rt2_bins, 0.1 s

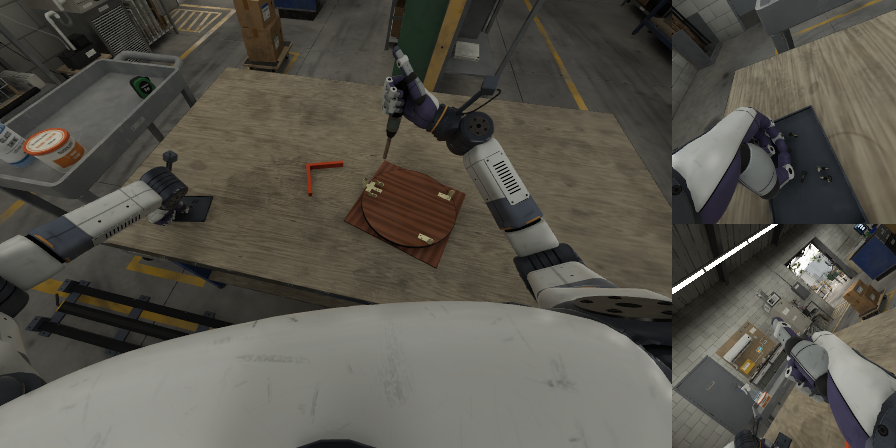R 577 -152 332, -4 99 10, 99 2 17, 0, tips 68 94 79, 22 37 67, 6 32 59, -11 29 57, -27 36 68. L 565 435 -1, 22 -8 -97, -4 -100 7, 0, tips 18 -40 106, 19 -53 107, 6 -43 74, -10 -40 66, -21 -39 59. Base. Camera 116 -9 607, 49 -6 -87, -13 -99 0

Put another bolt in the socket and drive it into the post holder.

0 128 128 128 128 128 128 255 128 128 128 128 128 128 128 128 128 128 128 128 128 128 128 128 128 130 128 128 128 255 128 128 128 128 128 128 128 128 128 128 128 128 128 128 128 128 128 128
